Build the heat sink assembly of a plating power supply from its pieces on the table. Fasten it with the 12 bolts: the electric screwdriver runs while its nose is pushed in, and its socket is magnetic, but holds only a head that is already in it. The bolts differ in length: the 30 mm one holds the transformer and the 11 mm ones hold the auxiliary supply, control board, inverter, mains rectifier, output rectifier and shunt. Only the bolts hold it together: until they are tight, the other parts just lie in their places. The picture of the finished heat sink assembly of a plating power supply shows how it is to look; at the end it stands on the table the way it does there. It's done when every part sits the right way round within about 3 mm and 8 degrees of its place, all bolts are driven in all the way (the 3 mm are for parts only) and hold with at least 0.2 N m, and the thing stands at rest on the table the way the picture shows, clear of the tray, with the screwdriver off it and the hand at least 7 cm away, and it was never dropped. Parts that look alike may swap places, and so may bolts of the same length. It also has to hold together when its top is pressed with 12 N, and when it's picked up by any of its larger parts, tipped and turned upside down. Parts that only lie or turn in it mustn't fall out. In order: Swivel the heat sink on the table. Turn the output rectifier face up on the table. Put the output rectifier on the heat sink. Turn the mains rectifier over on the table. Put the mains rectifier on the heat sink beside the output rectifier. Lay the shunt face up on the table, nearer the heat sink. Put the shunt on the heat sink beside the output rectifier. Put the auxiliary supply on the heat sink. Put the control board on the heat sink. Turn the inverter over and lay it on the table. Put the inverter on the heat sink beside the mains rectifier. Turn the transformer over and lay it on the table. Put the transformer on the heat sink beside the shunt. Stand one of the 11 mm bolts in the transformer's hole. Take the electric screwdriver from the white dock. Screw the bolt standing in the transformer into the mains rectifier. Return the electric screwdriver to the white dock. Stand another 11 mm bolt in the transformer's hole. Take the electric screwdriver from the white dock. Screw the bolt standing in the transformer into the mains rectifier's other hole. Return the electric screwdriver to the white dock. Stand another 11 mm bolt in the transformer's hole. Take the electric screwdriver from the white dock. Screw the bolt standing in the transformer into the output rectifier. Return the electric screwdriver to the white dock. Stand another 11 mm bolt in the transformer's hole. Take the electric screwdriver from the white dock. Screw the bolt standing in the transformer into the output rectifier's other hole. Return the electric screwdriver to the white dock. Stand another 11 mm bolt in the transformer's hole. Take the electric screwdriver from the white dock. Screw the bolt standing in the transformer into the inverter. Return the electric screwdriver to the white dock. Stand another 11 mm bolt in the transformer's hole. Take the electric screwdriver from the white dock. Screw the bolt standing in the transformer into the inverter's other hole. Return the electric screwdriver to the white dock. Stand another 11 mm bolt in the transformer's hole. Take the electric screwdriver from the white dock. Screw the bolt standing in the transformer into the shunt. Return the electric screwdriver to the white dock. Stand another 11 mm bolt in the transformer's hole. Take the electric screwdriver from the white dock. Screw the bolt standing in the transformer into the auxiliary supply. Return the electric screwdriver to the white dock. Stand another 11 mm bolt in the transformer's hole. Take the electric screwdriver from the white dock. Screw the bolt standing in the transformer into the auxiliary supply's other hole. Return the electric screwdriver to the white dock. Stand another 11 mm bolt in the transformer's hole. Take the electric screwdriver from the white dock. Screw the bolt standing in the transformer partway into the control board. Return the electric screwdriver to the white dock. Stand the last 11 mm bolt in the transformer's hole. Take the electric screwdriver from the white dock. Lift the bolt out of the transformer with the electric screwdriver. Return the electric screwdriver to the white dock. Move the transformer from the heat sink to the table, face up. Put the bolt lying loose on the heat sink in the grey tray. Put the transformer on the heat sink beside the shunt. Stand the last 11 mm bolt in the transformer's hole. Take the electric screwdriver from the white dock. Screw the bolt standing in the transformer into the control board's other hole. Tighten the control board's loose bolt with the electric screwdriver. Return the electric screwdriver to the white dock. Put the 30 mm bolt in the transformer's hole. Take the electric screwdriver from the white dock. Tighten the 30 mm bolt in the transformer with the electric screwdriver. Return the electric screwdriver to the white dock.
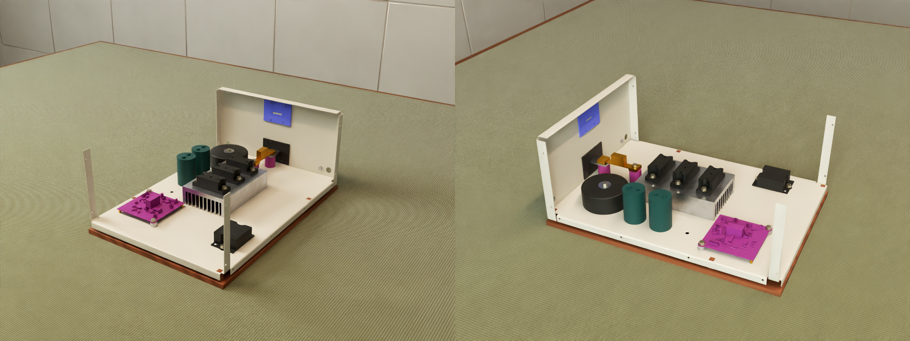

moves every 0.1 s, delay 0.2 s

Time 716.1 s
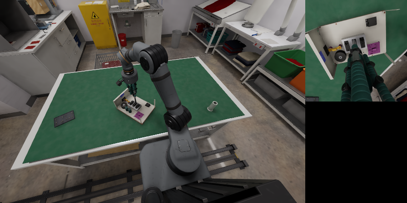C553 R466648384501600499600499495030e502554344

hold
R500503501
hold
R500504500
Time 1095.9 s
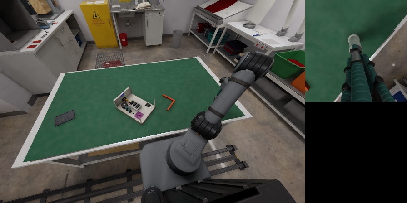C553 R630659375500600499600500496030e595557337

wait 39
R500500500500500499528
hold
hold
hold
hold
hold
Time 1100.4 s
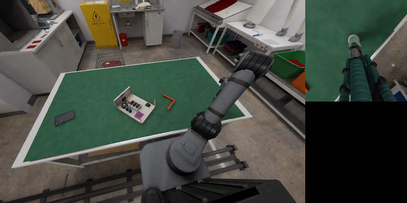C553 R630659375501600499600499496046e595556337

hold
hold
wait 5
R500498499
R500492499
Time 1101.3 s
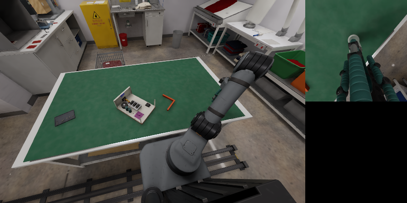C553 R630659375501600499600499496058e595556337

R500483500
R500474501
R500465500
R499460499500501501500
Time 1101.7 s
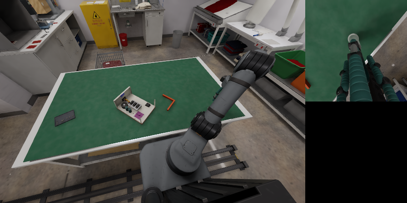C553 R630654375501600499600499496058e594555336

R498458499500502501500
R493460500500506500500
R484464501500513500500
R474472501500523500500
